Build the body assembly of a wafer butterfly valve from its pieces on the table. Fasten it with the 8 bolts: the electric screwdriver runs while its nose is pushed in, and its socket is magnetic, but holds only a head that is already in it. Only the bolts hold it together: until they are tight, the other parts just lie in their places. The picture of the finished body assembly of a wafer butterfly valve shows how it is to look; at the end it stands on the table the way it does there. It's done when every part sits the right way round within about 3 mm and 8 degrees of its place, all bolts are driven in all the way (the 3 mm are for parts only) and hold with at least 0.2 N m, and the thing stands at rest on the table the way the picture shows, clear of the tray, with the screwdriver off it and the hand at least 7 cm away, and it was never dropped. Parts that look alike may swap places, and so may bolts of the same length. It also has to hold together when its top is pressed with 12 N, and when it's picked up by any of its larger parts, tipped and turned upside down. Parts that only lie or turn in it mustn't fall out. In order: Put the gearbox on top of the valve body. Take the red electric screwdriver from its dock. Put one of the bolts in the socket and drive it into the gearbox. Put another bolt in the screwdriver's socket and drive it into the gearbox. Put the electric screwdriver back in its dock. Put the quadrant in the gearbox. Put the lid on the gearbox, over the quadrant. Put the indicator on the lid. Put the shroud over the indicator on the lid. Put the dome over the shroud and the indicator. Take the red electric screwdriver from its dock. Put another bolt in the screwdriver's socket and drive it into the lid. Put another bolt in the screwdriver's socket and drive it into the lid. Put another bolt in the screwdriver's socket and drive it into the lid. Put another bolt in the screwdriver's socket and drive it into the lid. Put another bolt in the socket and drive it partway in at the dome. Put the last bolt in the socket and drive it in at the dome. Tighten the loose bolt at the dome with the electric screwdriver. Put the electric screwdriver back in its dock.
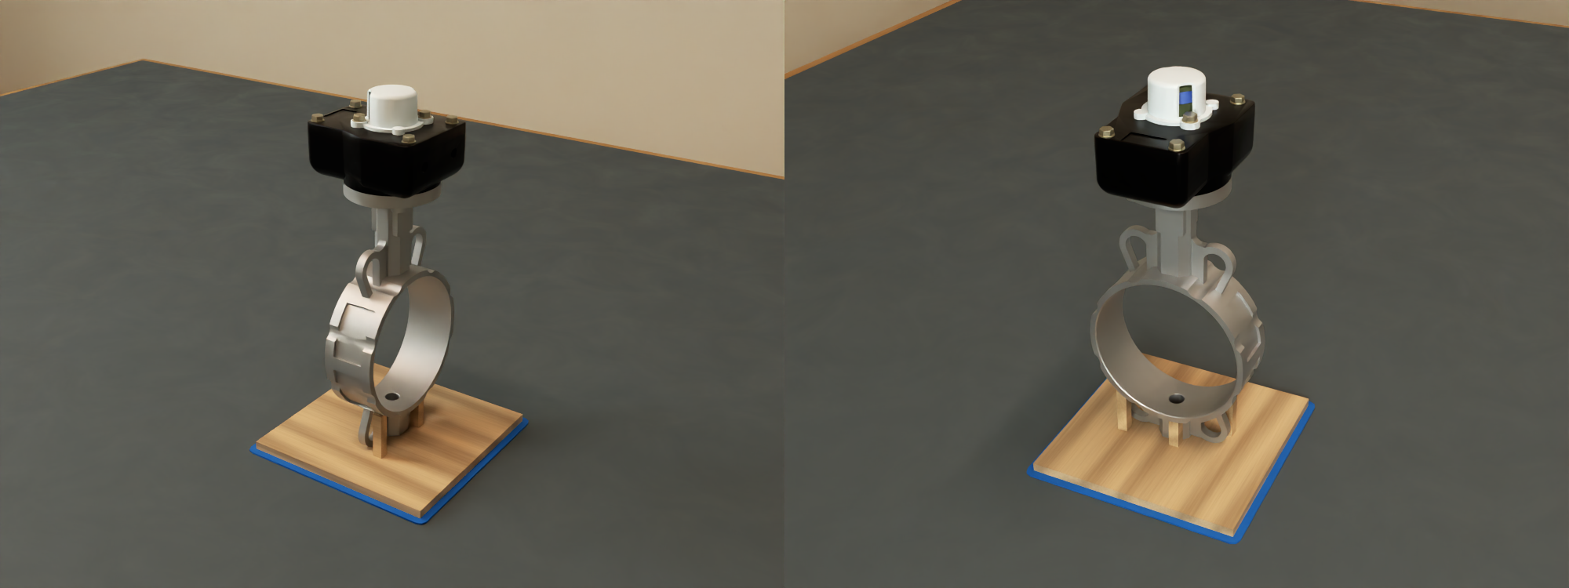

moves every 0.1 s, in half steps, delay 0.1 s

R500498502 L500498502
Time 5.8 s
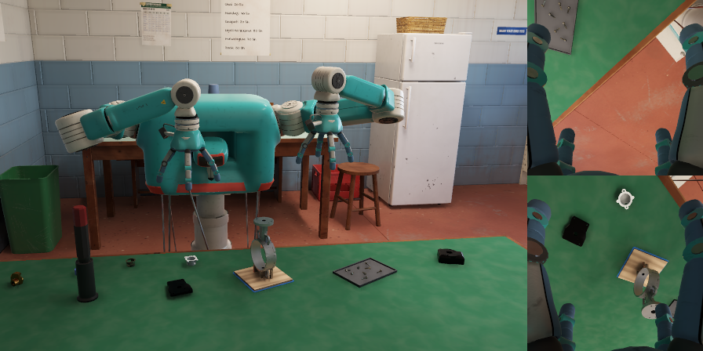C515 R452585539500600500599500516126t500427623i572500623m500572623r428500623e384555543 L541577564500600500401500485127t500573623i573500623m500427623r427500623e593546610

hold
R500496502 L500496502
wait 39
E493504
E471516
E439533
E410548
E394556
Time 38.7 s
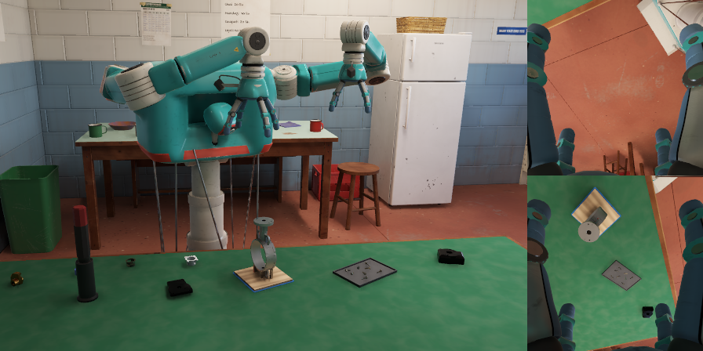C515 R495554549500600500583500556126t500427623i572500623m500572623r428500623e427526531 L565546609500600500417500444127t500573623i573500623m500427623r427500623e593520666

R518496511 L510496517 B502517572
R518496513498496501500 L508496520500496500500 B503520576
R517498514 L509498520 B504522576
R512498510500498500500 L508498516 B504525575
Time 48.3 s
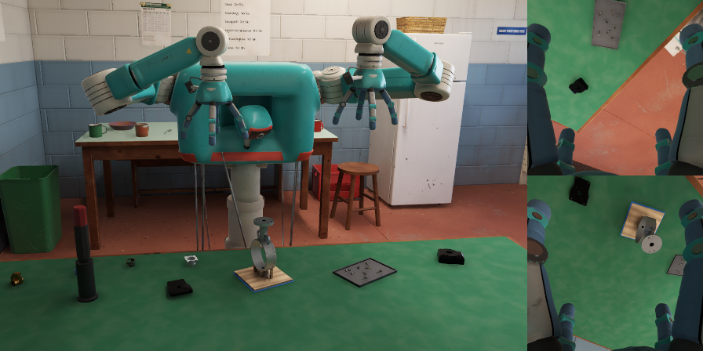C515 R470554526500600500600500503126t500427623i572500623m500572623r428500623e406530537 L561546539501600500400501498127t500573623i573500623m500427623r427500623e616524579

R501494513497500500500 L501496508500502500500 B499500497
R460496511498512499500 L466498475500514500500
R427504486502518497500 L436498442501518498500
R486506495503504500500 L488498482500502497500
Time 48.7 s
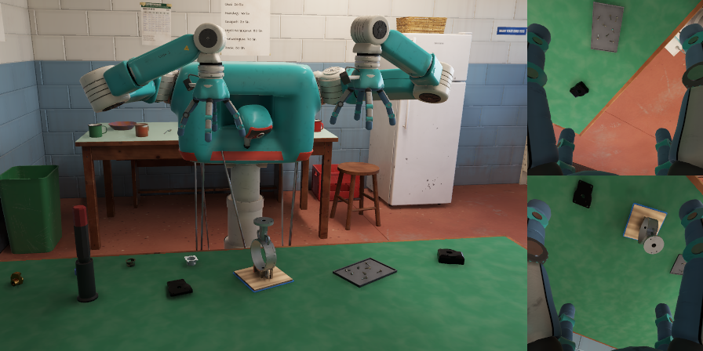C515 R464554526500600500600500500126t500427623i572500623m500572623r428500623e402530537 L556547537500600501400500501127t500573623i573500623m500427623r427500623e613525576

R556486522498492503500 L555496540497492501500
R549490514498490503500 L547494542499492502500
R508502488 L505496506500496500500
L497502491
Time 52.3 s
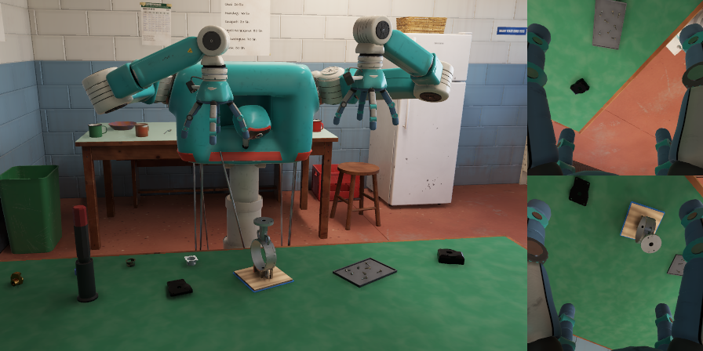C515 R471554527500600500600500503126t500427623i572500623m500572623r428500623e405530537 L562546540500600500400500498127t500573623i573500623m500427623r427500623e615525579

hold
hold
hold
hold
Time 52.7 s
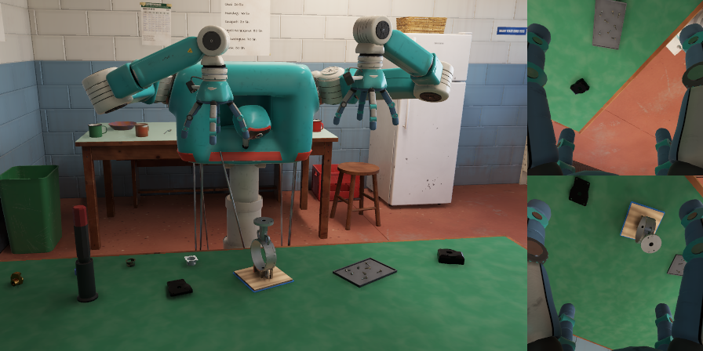C515 R471554527500600500600500503126t500427623i572500623m500572623r428500623e405530537 L562546540500600500400500498127t500573623i573500623m500427623r427500623e615525579

hold
hold
hold
hold
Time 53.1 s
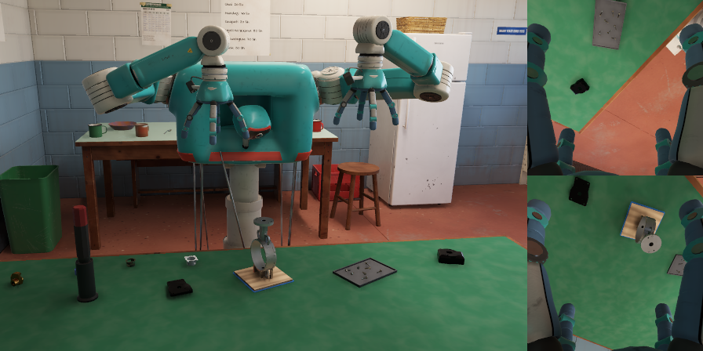C515 R471554527500600500600500503126t500427623i572500623m500572623r428500623e405530537 L562546540500600500400500498127t500573623i573500623m500427623r427500623e615525579

hold
hold
L500496503
hold
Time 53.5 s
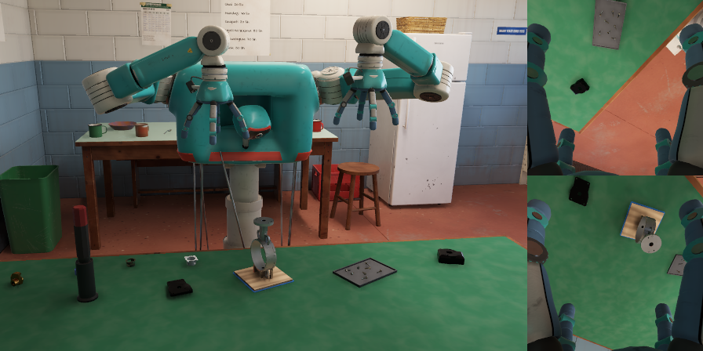C515 R471554527500600500600500503126t500427623i572500623m500572623r428500623e405530537 L562546540500600500400500498127t500573623i573500623m500427623r427500623e615525579

hold
hold
hold
hold
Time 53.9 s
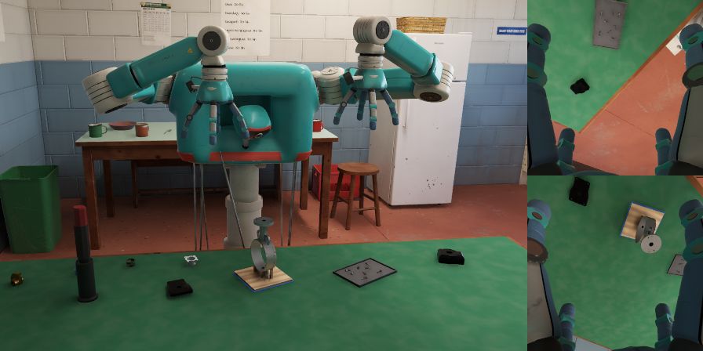C515 R471554527500600500600500503126t500427623i572500623m500572623r428500623e405530537 L562546540500600500400500498127t500573623i573500623m500427623r427500623e615525579

hold
Li503500499r497500499
Li510500495r490500495
Li515500492r485500492
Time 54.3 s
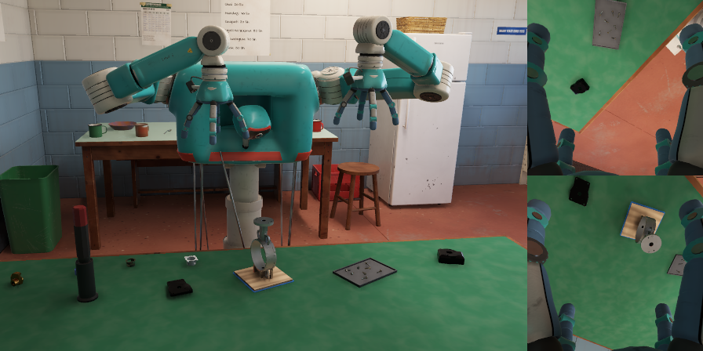C515 R470554527500600500600500503126t500427623i572500623m500572623r428500623e405530537 L562546540500600500400500498127t500573623i574500623m500427623r426500623e615525579

Li514500492r486500492
Li511500493r489500493
Li510500492r490500492
Li508500493r492500493
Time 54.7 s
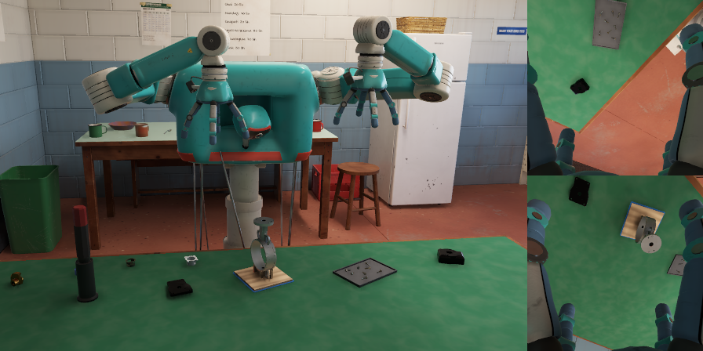C515 R470554527500600500600500503126t500427623i572500623m500572623r428500623e405530537 L562546540500600500400500498127t500573623i589500614m500427623r411500614e615525579

Li506500495
hold
hold
hold
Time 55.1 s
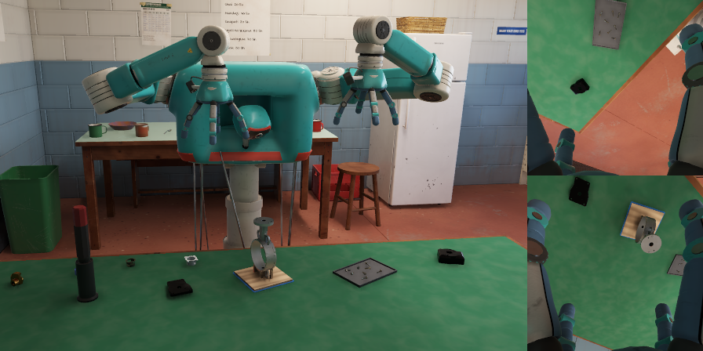C515 R470554527500600500600500503126t500427623i572500623m500572623r428500623e405530537 L562546540500600500400500498127t500573623i596500608m500427623r404500609e615525579

L508508506t500492500m500509500e510496514
L526526511500502500500t500488500m500512500e526488540
L546544515500504500500t500488500m500511500e538480564
L558560519499506502500t500491499m500510499e542478576
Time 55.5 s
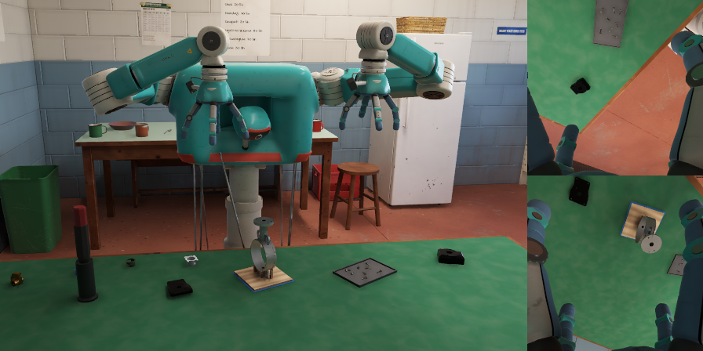C515 R470554527500600500600500503126t500427623i572500623m500572623r428500623e405530537 L566551542500600500400500499114t500564624i596500608m500437624r404500608e617523583

L565570519499508502500t500493500m500511500
L568572518500508500500t500495500m500511500
L569574517500506500500t500495500m500505500
L569572517500506500500t500494500m500505500
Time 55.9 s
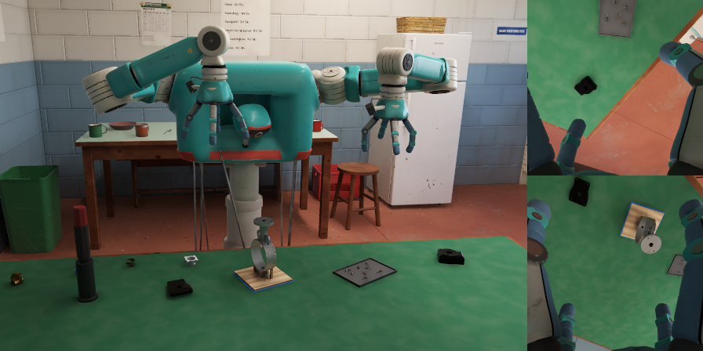C515 R470554527500600500600500503126t500427623i572500623m500572623r428500623e405529537 L580566545500600500400500504094t500555623i596500608m500448623r404500608e626522598

L568572521498508499500t500493500m500504500
L569572524498508499500t500501500i499500501m500506500
L570574525500508500500t500498500i496500504m500512499r501500502
L570574522500506500500t500494500i495500504m500516498r504500503
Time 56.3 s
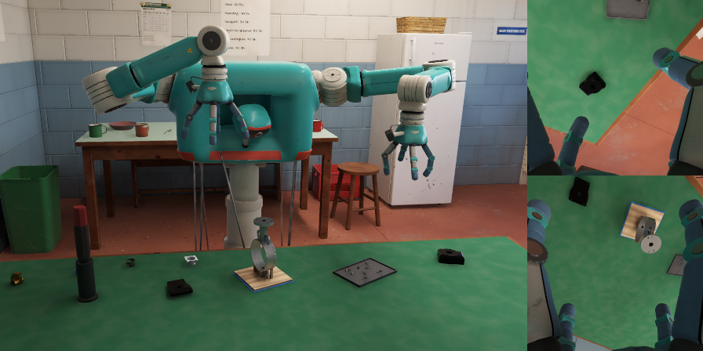C515 R470554527500600500600500503126t500427623i572500623m500572623r428500623e405529537 L595583549500600500401500510085t500551623i596500609m500453623r404500608e629523611

L568574521500506500500t500490499i495500504r505500504
L566576522500508500500t500498500i503500498m500493501r499500499
L567574523497508500500t500502500r497500498
L570572525498506499500r497500498
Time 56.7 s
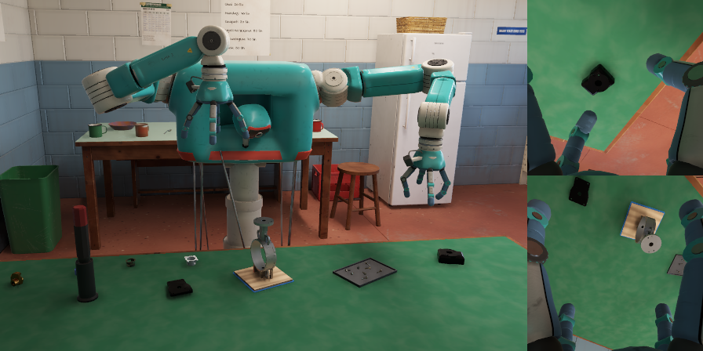C515 R470554527500600500600500503126t500427623i572500623m500572623r428500623e405529537 L609600554499600500401499516070t500544623i593500611m500462623r406500610e631524618

L570570522500506500500m500494500r498500499
L568570518500506500500
L569568517498508499500
L569566517498508499500
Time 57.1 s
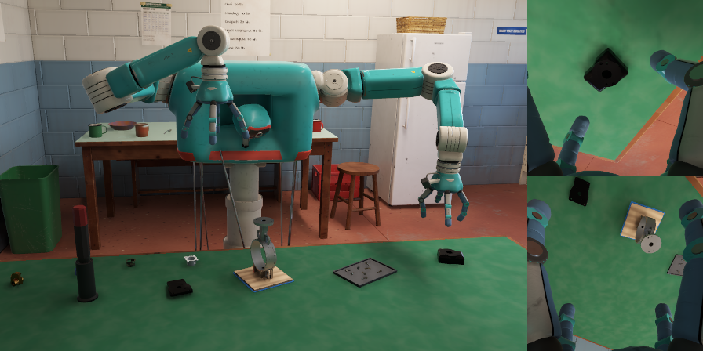C515 R470554527500600500600500503126t500427623i572500623m500572623r428500623e405529537 L625616558499600500402499520081t500547623i596500609m500453623r404500608e631527621

L554560513
L530554509500502500500
L510538502
L502516501
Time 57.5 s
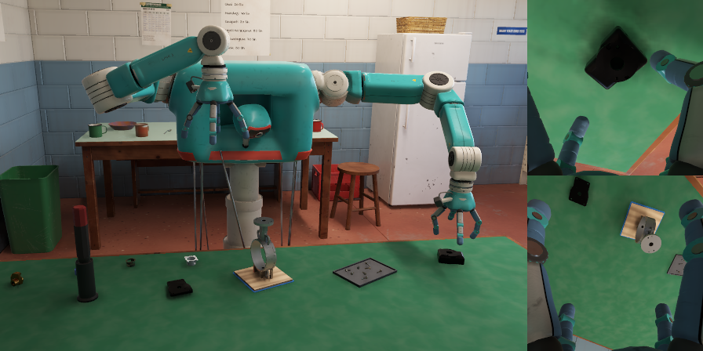C515 R471554527500600500600500503126t500427623i572500623m500572623r428500623e405529537 L634629560499600500403499524081t500547623i596500609m500453623r405500609e632534621

hold
hold
hold
hold
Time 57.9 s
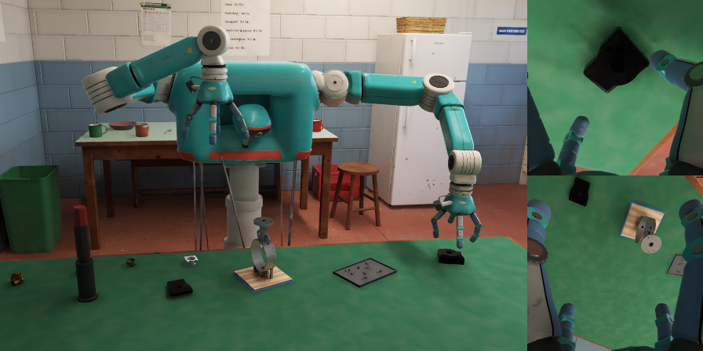C515 R470554527500600500600500503126t500427623i572500623m500572623r428500623e405529537 L634631560499600500403499524081t500547623i596500609m500453623r405500609e632536620

hold
hold
hold
hold
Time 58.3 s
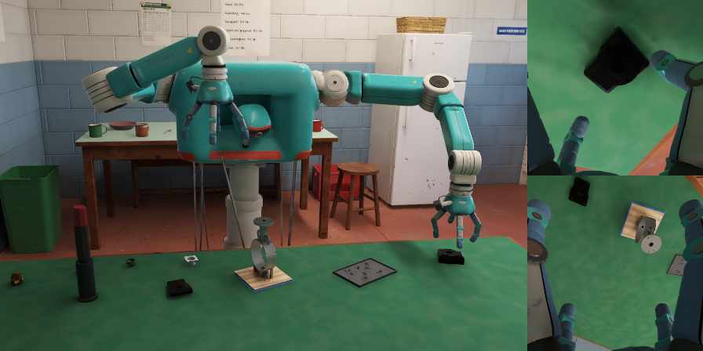C515 R470554527500600500600500503126t500427623i572500623m500572623r428500623e405529537 L634631560499600500403499524081t500547623i596500609m500453623r405500609e632536620

hold
hold
hold
hold
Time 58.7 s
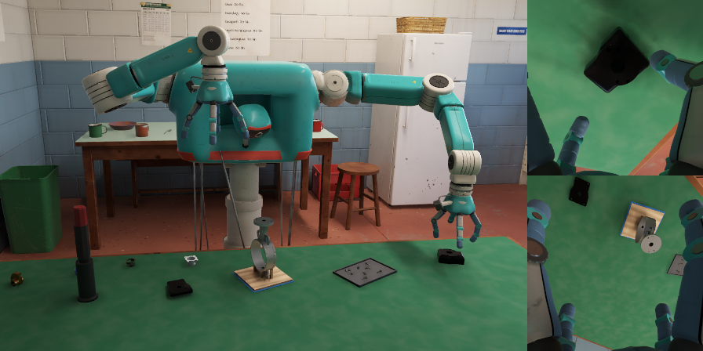C515 R470554527500600500600500503126t500427623i572500623m500572623r428500623e405529537 L634630560499600500403499524081t500547623i596500609m500453623r405500609e632536620

hold
hold
hold
hold
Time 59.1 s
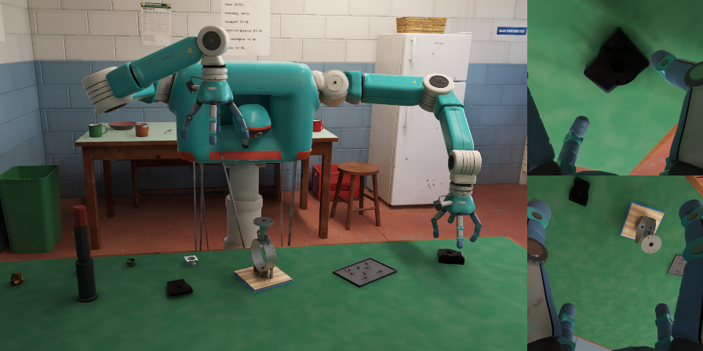C515 R470554527500600500600500503126t500427623i572500623m500572623r428500623e405529537 L634630560499600500403499524081t500547623i596500609m500453623r405500609e632536620

hold
hold
hold
hold
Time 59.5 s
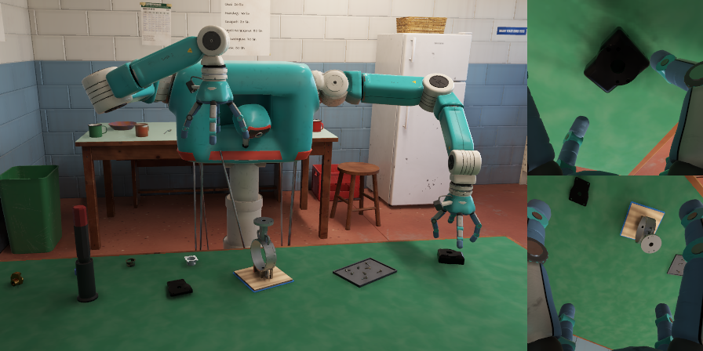C515 R470554527500600500600500503126t500427623i572500623m500572623r428500623e405529537 L634631560499600500403499524081t500547623i596500609m500453623r405500609e632536620

hold
hold
hold
hold
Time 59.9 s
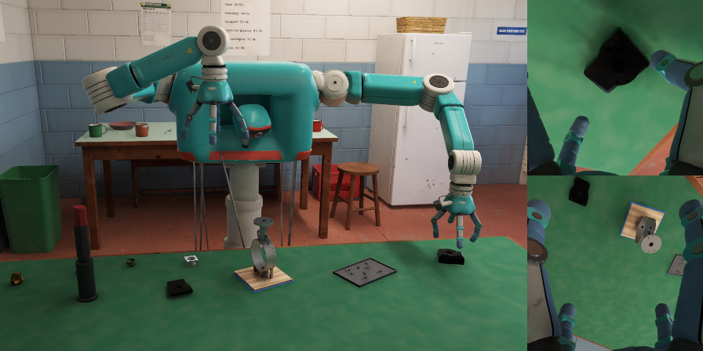C515 R470554527500600500600500503126t500427623i572500623m500572623r428500623e405529537 L634631560499600500403499524081t500547623i596500609m500453623r405500609e632536620

hold
hold
hold
hold
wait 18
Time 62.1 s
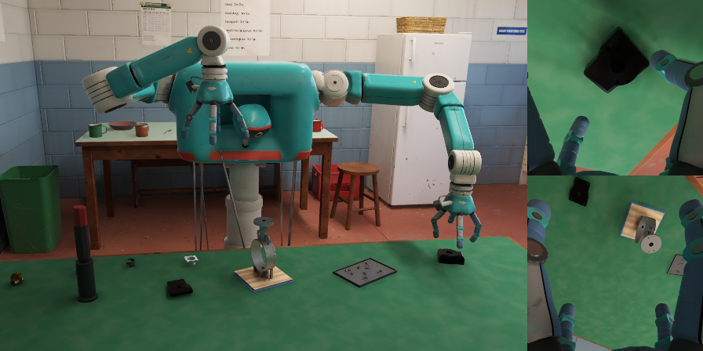C515 R470554527500600500600500503126t500427623i572500623m500572623r428500623e405529537 L634631560499600500403499524081t500547623i596500609m500453623r405500609e632536620

hold
hold
hold
hold
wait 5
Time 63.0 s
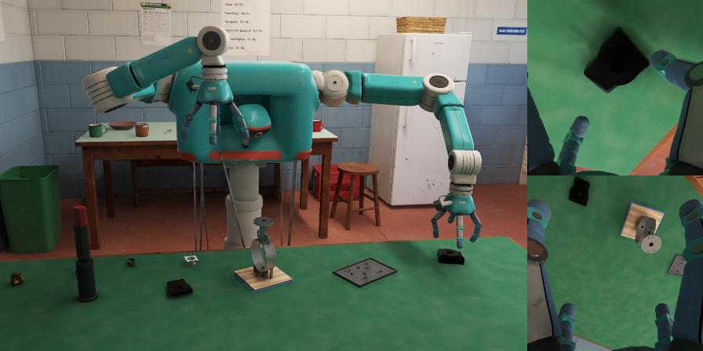C515 R470554527500600500600500503126t500427623i572500623m500572623r428500623e405529537 L634631560499600500403499524081t500547623i596500609m500453623r405500609e632536620

hold
Ri501500500r499500500
Ri506500497r494500497
Ri512500494r488500494
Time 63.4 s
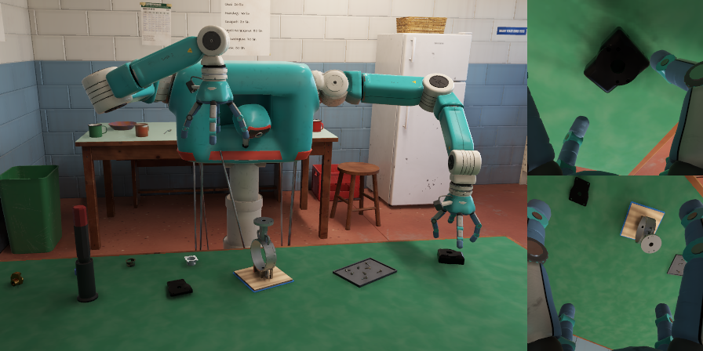C515 R470554527500600500600500503126t500427623i573500623m500572623r427500623e405529537 L634631560499600500403499524081t500547623i596500609m500453623r405500609e632536620

Ri515500491r485500491
Ri515500491r485500491
Ri513500491r487500491
Ri510500492r490500492
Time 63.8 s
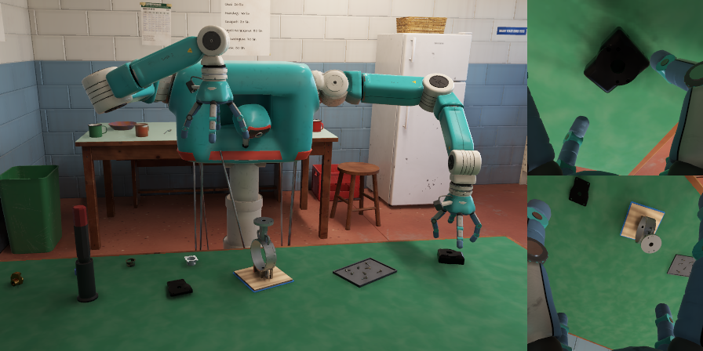C515 R470554527500600500600500503126t500427623i589500615m500572623r411500615e405529537 L634631560499600500403499524081t500547623i596500609m500453623r405500609e632536620

Ri506500495r494500495
hold
hold
L499504502
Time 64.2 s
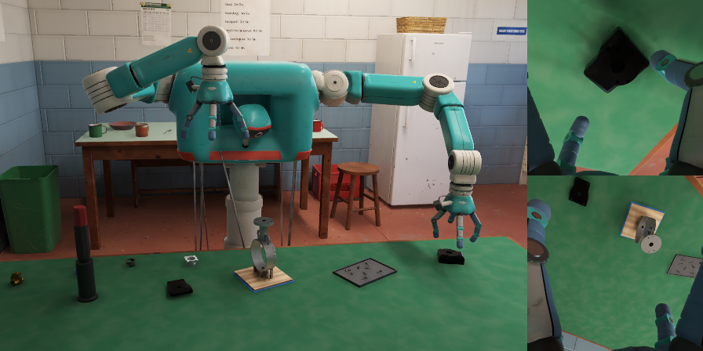C515 R470554527500600500600500503126t500427623i596500608m500572623r404500608e405529537 L634631560499600500403499524081t500547623i596500609m500453623r405500609e632536620

L497522500500502500500
L494538501498502499500
L494540501
L494536501
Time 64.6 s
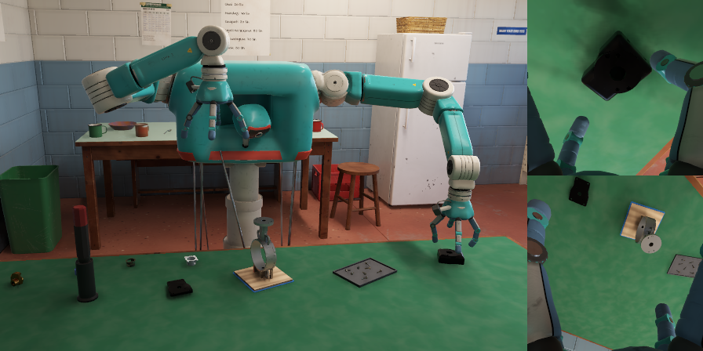C515 R471554527500600500600500503126t500427623i597500608m500572623r403500608e405529537 L634637560500600499403500525081t500547623i596500609m500453623r405500609e631541619

L496530502501500498500
L498524503
L499522502
L500516503
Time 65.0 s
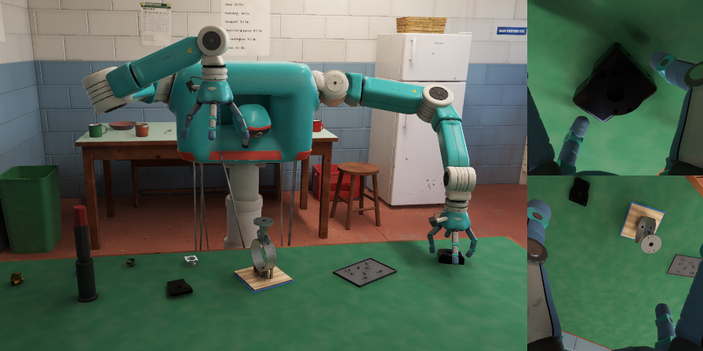C515 R470554527500600500600500503126t500427623i597500608m500572623r403500608e405529537 L633643560500600500403500525081t500547623i596500609m500453623r405500609e631545617

L500506503
hold
hold
hold
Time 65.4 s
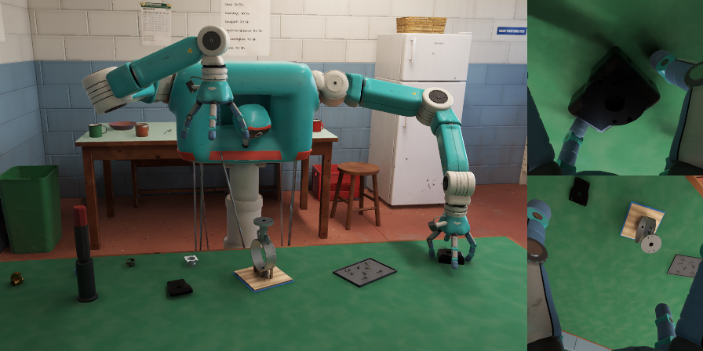C515 R470554527500600500600500503126t500427623i597500608m500572623r403500608e405529537 L633645560500600500403500525081t500547623i596500609m500453623r405500609e630547617

hold
hold
hold
hold
